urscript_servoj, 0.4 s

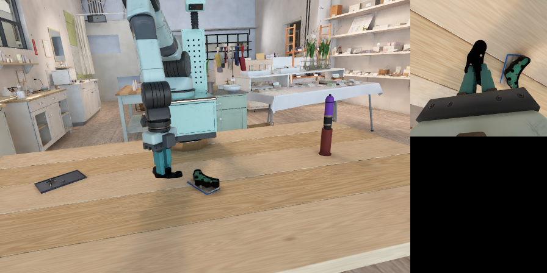R joints 24 50 14 109 -27 25 -29, 446 -133 86, -1 -1 -100, -64 77 0, 16. Camera 1149 -133 392, -94 18 -29, 20 98 -6
servoj([0.4172, 0.8673, 0.2522, 1.8954, -0.4763, 0.4437, -0.5093])
rq_move(211)

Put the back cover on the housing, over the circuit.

servoj([0.1850, 0.8369, 0.1971, 1.9829, -0.4131, 0.3718, -0.1762])
rq_move(225)
